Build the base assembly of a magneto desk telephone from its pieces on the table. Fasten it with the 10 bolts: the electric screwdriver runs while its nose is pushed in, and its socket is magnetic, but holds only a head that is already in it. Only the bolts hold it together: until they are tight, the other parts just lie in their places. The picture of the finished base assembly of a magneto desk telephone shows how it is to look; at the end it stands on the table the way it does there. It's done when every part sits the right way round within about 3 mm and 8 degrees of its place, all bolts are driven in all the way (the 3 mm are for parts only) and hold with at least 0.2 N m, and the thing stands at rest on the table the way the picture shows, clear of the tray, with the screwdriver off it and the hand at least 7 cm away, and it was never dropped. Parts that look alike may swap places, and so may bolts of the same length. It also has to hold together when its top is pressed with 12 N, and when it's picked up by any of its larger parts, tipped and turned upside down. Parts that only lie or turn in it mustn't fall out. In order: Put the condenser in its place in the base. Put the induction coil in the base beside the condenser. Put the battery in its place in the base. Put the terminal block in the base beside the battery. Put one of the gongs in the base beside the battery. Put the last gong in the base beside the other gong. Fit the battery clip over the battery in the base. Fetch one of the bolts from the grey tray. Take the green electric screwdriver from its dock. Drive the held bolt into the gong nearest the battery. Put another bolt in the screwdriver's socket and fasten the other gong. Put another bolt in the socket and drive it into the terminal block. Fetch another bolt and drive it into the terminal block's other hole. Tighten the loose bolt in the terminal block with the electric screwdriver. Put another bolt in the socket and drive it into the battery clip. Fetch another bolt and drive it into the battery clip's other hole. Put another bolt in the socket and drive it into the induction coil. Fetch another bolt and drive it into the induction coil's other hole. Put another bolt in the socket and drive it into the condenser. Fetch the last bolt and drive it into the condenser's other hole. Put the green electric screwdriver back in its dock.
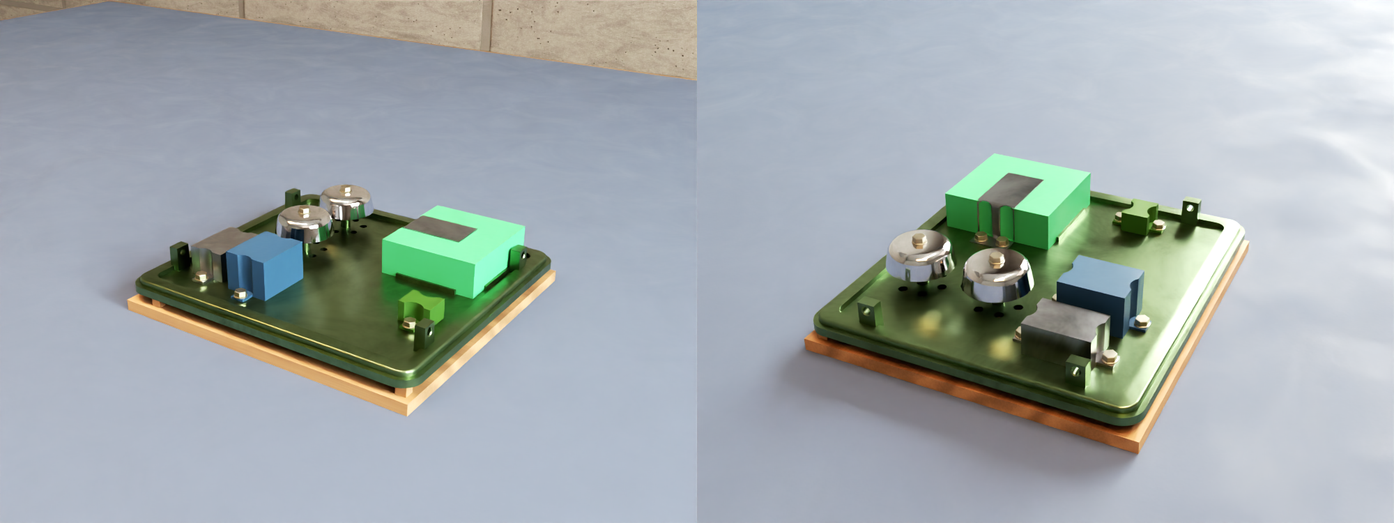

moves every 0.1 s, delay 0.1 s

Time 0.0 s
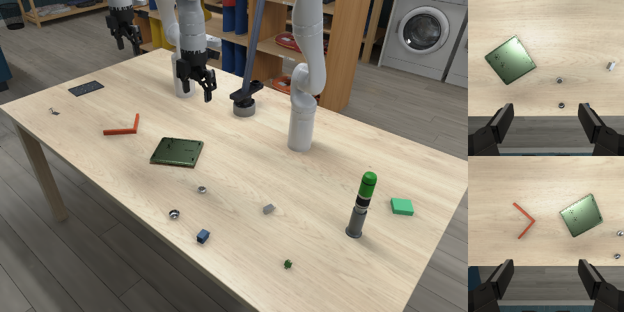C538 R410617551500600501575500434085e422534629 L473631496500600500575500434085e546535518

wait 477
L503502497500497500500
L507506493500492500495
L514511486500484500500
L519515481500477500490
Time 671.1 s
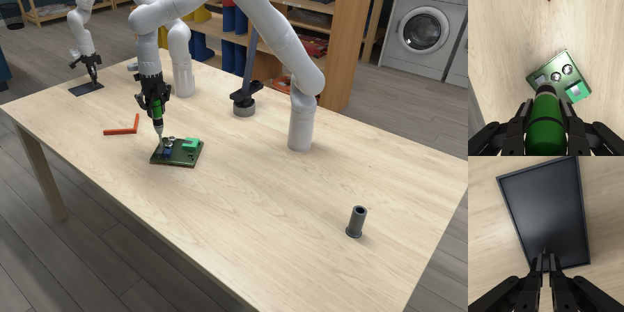C538 R325701665499600499450500587008e371558657 L432662524500600500571500571039e505552516

R500499500500506500500 L500503500
R500498499500511500500 L501504500
R499496499500517500500 L501505500
R499496499500523500500 L501505500
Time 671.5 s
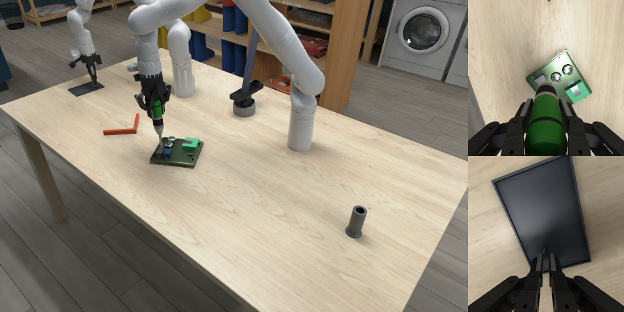C538 R325701665499600499458500591008e371557656 L432662524500600500571500571039e505552516

R498496499500527500500
R499496498500529500500 L500504500
R499496499501530500500
R499497499501530500500
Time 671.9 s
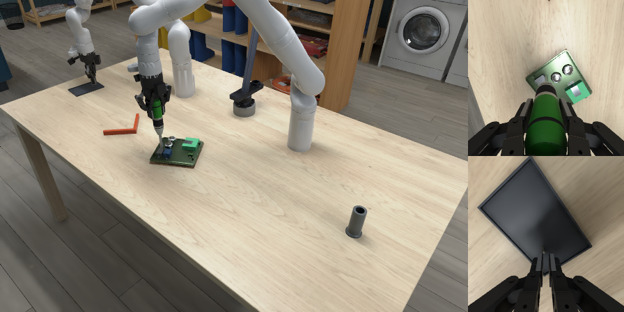C538 R325699665499600499489501599008e371557651 L432663524499600500571500571039e505552516

R499498498500530500500
R499498500500531500500
R498498499500531499500
R498499499500530499500 L501504500
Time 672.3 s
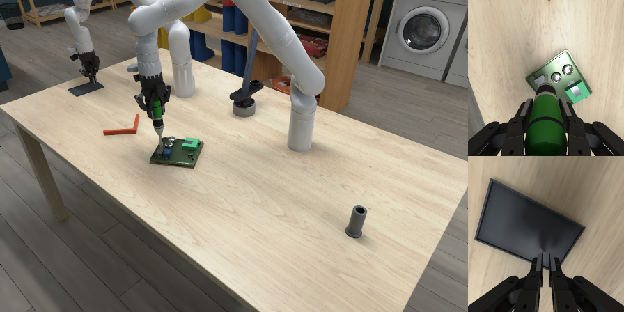C538 R324698664499600500539500592008e371557645 L432663524500600500571500571039e505553516

R498499499500530500500
R499500499500530500500
R499500498500530500500
R498501499501529500500 L501504500
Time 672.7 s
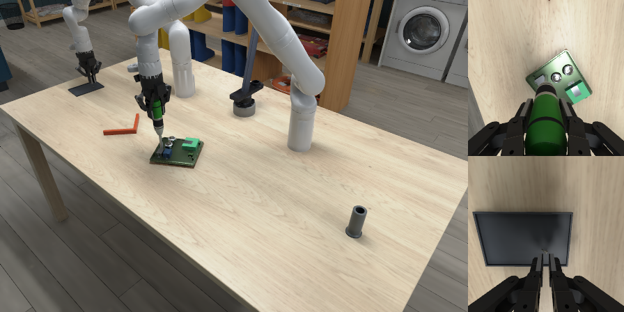C538 R324697664499600500575500566008e370559639 L432663524500600500571500571039e505553516

R498500499501529500500
R499501499500529500500
R499500499500529500500
R499501499500529500500
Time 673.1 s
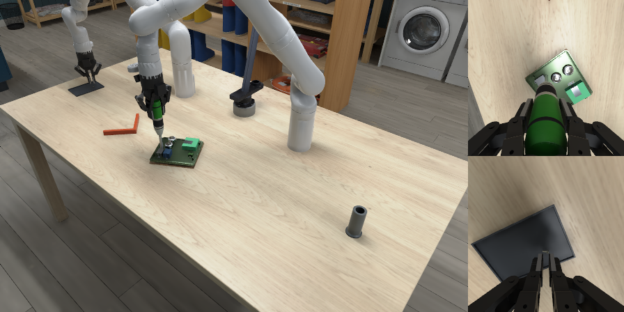C538 R323697663499600501596500528008e368561633 L432663524499600500571500571039e505552516

R498501498500529500500 L500504500
R498502500500529500500
R498502499500529500500
R498502499500529500500
